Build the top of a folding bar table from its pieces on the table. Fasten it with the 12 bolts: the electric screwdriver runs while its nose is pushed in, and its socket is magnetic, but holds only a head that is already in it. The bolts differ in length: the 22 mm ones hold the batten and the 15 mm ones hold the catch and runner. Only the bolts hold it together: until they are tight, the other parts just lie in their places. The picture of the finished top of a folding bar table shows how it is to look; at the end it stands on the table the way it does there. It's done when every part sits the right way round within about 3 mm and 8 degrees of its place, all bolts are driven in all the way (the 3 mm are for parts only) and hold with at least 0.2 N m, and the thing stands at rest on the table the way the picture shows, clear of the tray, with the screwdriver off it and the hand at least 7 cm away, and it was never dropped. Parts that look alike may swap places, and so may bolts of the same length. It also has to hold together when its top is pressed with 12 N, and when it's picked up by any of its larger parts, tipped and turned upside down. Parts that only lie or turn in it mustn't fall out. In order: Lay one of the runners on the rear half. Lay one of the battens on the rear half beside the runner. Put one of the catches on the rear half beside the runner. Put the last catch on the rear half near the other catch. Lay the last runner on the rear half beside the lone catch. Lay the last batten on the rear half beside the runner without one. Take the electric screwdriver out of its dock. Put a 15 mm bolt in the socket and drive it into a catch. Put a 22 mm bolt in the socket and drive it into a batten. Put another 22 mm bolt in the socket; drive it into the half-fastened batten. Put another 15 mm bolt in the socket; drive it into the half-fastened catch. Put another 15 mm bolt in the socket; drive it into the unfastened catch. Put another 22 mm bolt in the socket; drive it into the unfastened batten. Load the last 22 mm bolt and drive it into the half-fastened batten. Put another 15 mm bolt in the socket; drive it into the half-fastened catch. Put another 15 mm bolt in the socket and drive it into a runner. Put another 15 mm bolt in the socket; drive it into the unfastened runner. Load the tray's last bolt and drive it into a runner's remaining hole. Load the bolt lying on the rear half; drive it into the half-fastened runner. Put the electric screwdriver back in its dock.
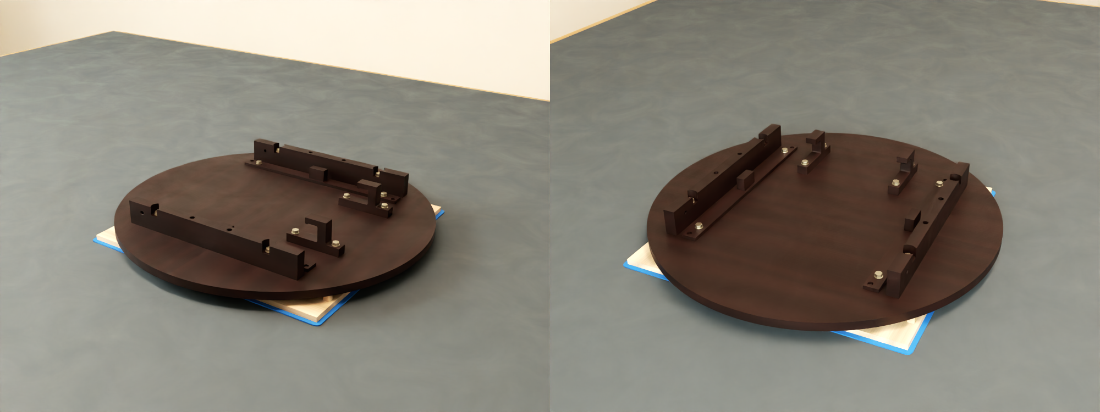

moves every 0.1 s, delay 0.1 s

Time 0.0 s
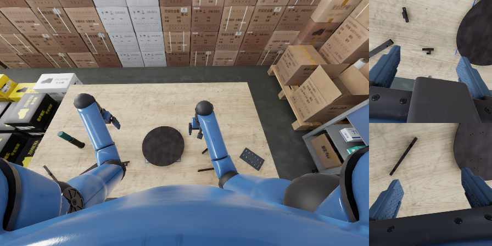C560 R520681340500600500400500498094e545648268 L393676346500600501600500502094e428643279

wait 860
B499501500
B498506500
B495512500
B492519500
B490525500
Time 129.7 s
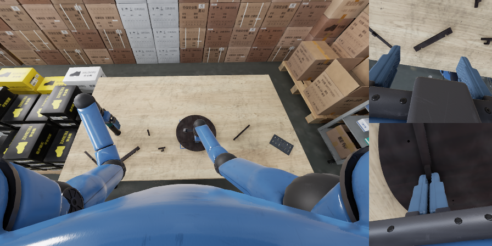C560 R522740352500600499497501600007e542642285 L393676346500600501600500502094e428643279

R500506499
hold
hold
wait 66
R500505498
R500503498
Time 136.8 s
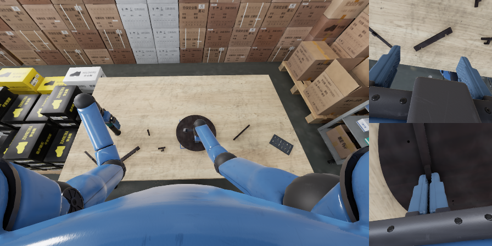C560 R522740352500600500497500600007e542642286 L393676346500600501600500502094e428643279

R500502497
R500502496
R501502496
R502502497
R502502499
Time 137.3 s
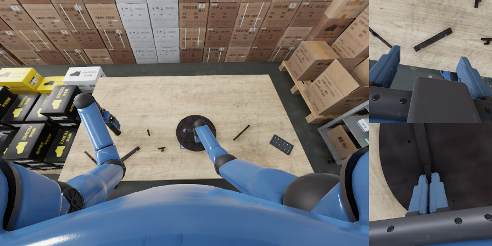C560 R523740351500600500497500600007e542642284 L393676346500600501600500502094e428643279

R501502501
hold
R499502501
hold
R498502499
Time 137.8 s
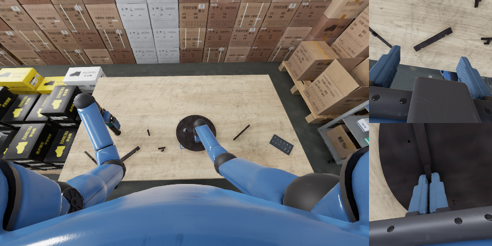C560 R522740352500600499497501600007e542642285 L393676346500600501600500502094e428643279

hold
R499502497
R500502497
R501502497500500500500
R502503498
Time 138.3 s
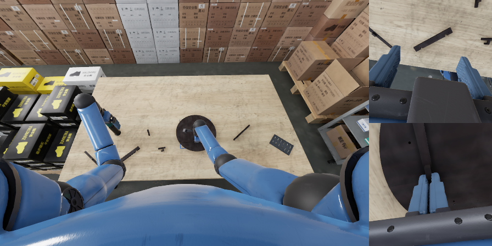C560 R522740351500600500497500600007e542642284 L393676346500600501600500502094e428643279

R501505499
R501506500
hold
hold
hold
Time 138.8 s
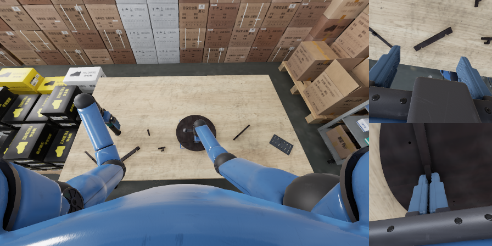C560 R522740352499600500497500600007e542642286 L393676346500600501600500502094e428643279

hold
hold
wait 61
R501505499
R501503499
R502502499
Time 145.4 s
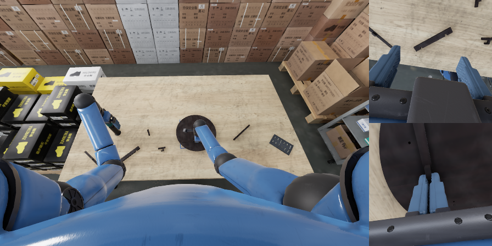C560 R522740352499600500497500600007e542642285 L393676346500600501600500502094e428643279

R502502498
R502502498500500499500
R503502499
R503502500
R503502501
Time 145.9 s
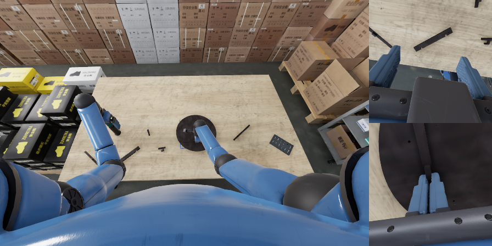C560 R523740352500600500497500600007e542642284 L393676346500600501600500502094e428643279

R501502502
R499502502
R498502501
R498502500
R498502498
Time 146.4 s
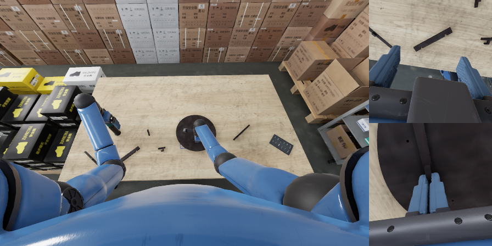C560 R522740352500600500497500600007e541642285 L393676346500600501600500502094e428643279

R498502497
R499502496
R501502496
R502502497
R501504499
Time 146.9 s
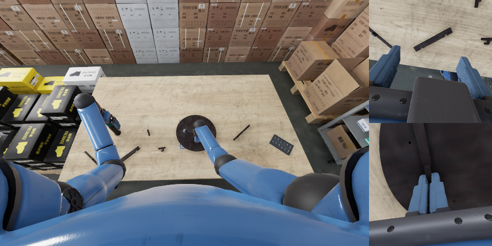C560 R522740351500600500497500600007e542643283 L393676346500600501600500502094e428643279

R500505500
hold
hold
R501505500
hold
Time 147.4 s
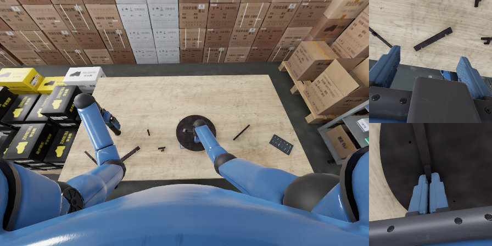C560 R522740352500600500497500600007e542642285 L393676346500600501600500502094e428643279

hold
hold
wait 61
R501503500
R501502500
R501502499
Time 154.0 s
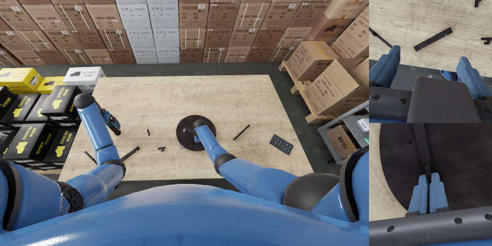C560 R522740352500600500497500600007e542642285 L393676346500600501600500502094e428643279

R502502498
R503502499
R504502500
R503502502
R501502503
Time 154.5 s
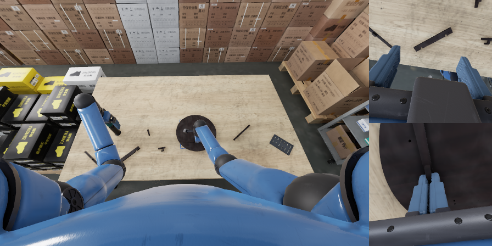C560 R523740351500600500497500600007e542642284 L393676346500600501600500502094e428643279

R499502503
R497502503
R497502501
R497502499
R498502497
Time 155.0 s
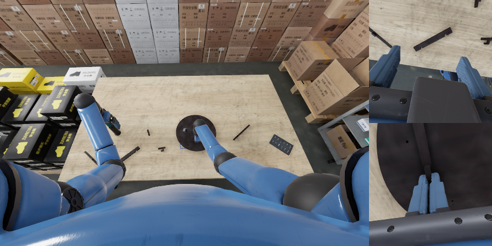C560 R522740352500600500497500600007e541642285 L393676346500600501600500502094e428643279

R500502495
R502502495
R503502497
R502503499
R500505501
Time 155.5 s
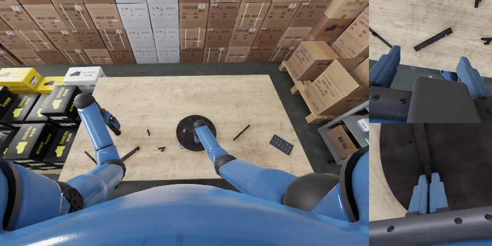C560 R522740351500600500497500600007e542643283 L393676346500600501600500502094e428643279

hold
hold
hold
hold
hold
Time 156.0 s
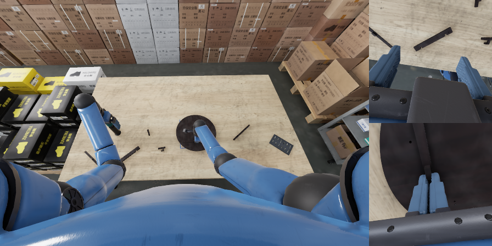C560 R522740352500600500497500600007e542642285 L393676346500600501600500502094e428643279

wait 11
R501503501
hold
R500501500
hold
R500500500500500500514
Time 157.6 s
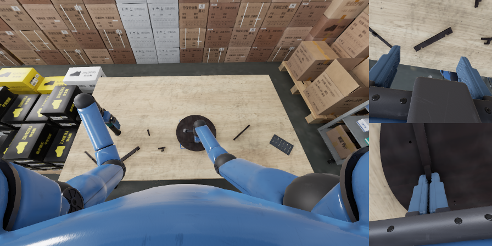C560 R522740351500600500497500600007e542642284 L393676346500600501600500502094e428643279

R500499500500500500510
hold
hold
hold
hold
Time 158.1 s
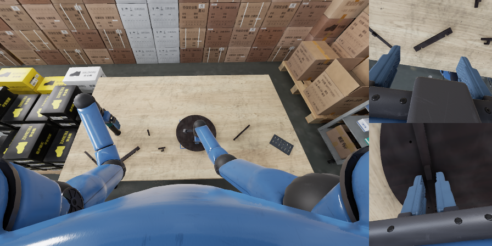C560 R522740351500600500497500600017e542642284 L393676346500600501600500502094e428643279

hold
R500497500
R500493500
R500487500
R500480500500500500540
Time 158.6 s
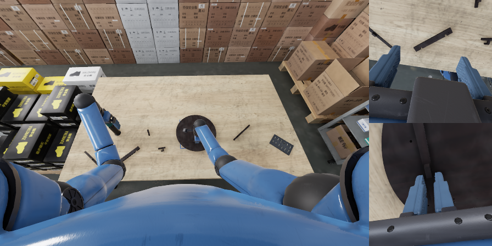C560 R522738351500600500497500600017e542643283 L393676346500600501600500502094e428643278

R500476499500500500540
R500477499500500500540
R500482499500500500540
R500487500500500500540
R501493500499500500540
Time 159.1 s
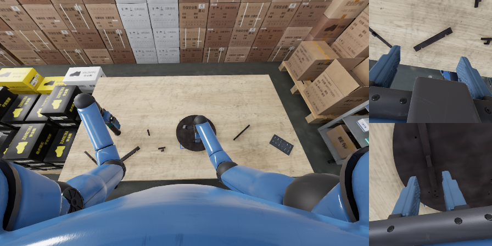C560 R522726351500600500497500600045e544645277 L393676346500600501600500502094e428643279

R501498500499500500528
hold
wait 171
R500500500500500500460
R500500500500500500460
R500499500500500500460
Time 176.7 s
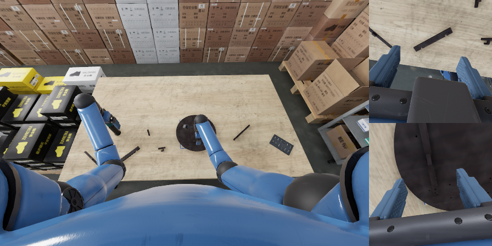C560 R522725351500600499497501600080e544645277 L393676346500600501600500502094e428643279

hold
hold
R500500500500500500460
R500500500500500500466
hold
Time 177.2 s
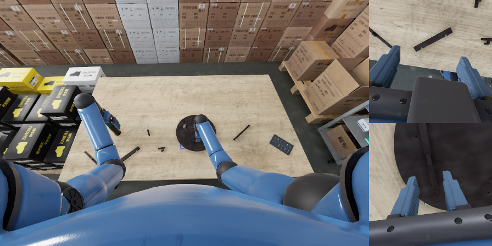C560 R522725351500600499497501600040e544645277 L393676346500600501600500502094e428643279

hold
hold
hold
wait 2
R498502500
R496505500
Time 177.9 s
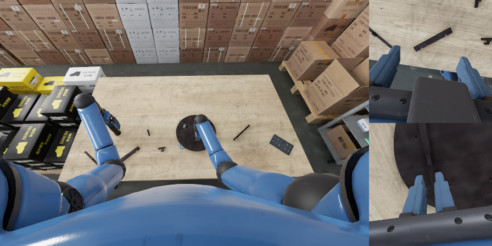C560 R522725351500600499497501600018e544645277 L393676346500600501600500502094e428643279

R494509499
R493513499
R492516500
R493517500
R496517500
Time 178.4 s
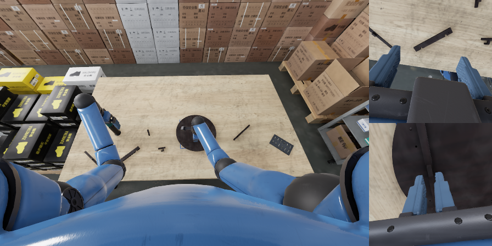C560 R519732351500600499497501600018e542644280 L393676346500600501600500502094e428643279

R498515500
R499511500
R499508500
R500505500
hold
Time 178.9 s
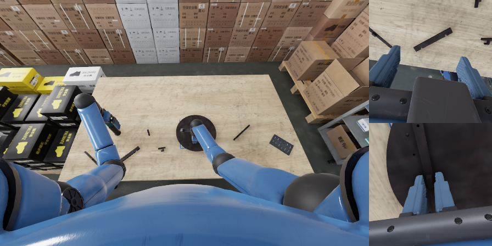C560 R518739351500600499497501600018e540642285 L393676346500600501600500502094e428643278

R500501500
R500500500500500500482
hold
hold
hold
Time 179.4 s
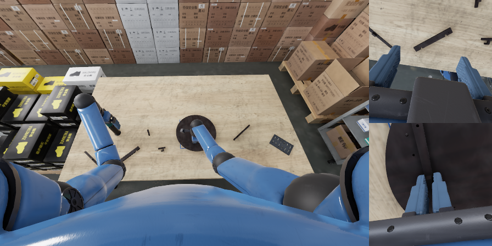C560 R518739351500600499497501600008e540641285 L393676346500600501600500502094e428643279

hold
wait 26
R500499499
R501498499
R502497500
R503497500
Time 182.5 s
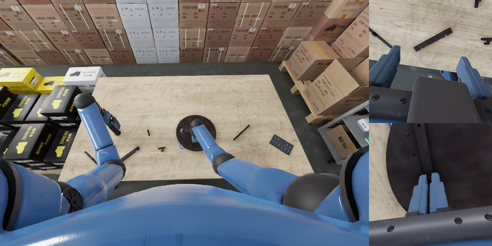C560 R518739351500600499497501600007e540642284 L393676346500600501600500502094e428643278

R504498501
R505499501
R506499501
R507500500
R506500500
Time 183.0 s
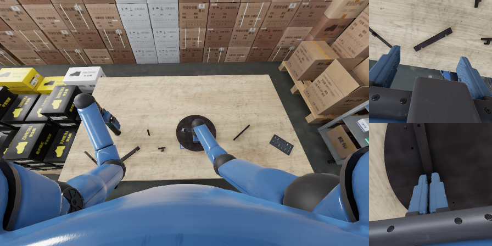C560 R520738351500600499497501600007e541642284 L393676346500600501600500502094e428643279

R504499500
R503499501
hold
hold
hold
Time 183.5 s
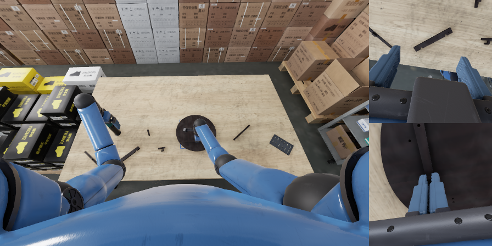C560 R522738352500600499497501600007e542642284 L393676346500600501600500502094e428643279

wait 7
R500501499
R500503499
R500503500
R500502500
R500503500
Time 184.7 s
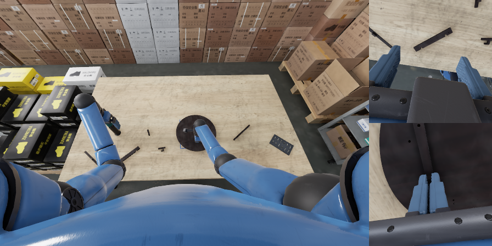C560 R522739351500600499497501600007e542642284 L393676346500600501600500502094e428643279

R500504500
R501504500
R501505500
hold
hold
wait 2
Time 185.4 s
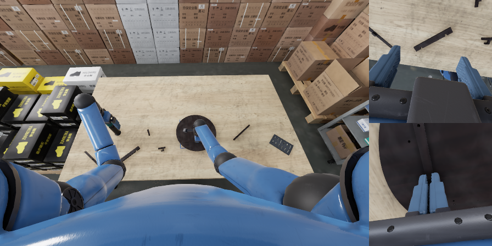C560 R523740352500600499497501600007e542642286 L393676346500600501600500502094e428643279

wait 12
R500504500
R500503500
R500502500
R500501500
R500500500500500500515
R500500500500500500510
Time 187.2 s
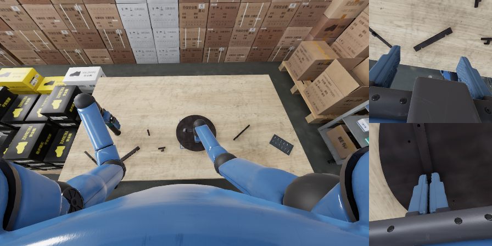C560 R522740351500600499497501600007e542642285 L393676346500600501600500502094e428643279

hold
hold
hold
hold
R500499500
R500496500
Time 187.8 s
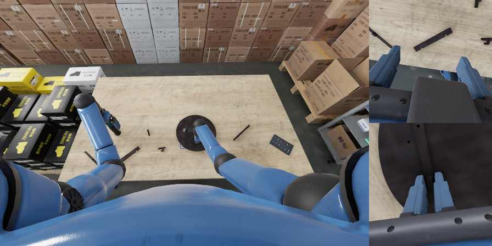C560 R522740352500600499497501600017e542642285 L393676346500600501600500502094e428643279

R500491499
R500484499
R500478500500500500540
R500477500500500500540
R500478501500500500540
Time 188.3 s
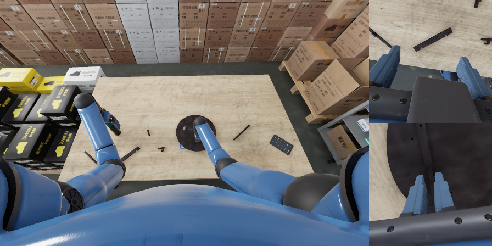C560 R522730352500600500497500600017e543644279 L393676346500600501600500502094e428643279

R500484500500500500540
R500489500500500500540
R500495500499500500540
R500498500499500500538
hold
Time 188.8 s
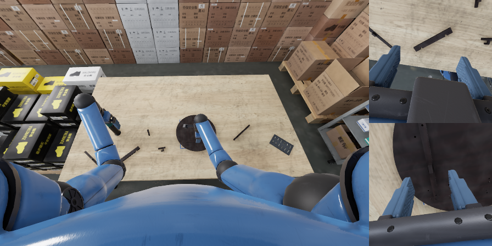C560 R522725352500600499497501600057e544645278 L393676346500600501600500502094e428643279

hold
hold
hold
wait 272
R503499500
R508498502
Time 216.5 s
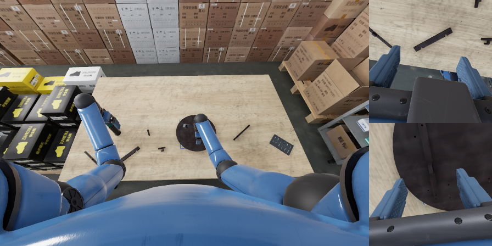C560 R522725352500600499497501600080e544645278 L393676346500600501600500502094e428643279

R516496504
R524494506
R533492508500499500500
R541491511
R544490512501499500500
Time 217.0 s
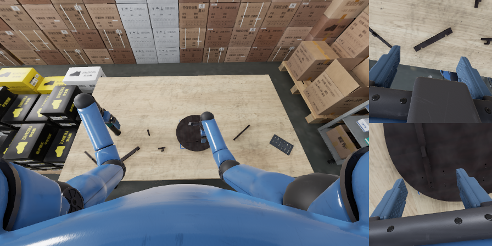C560 R533723354500600499496501600080e547645278 L393676346500600501600500502094e428643279

R544490512
R543490511
R543489512500499499500
R544489512
R545489511500499500500
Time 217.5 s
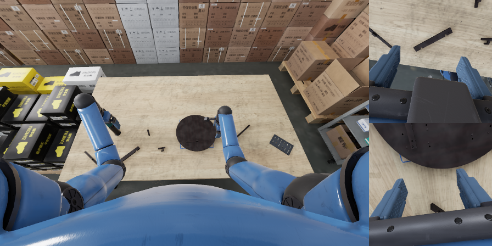C560 R557717361500600500495500600080e554644282 L393676346500600501600500502094e428643279

R542489510500499500500
R536490509
R526493506
R516496504
R508498501
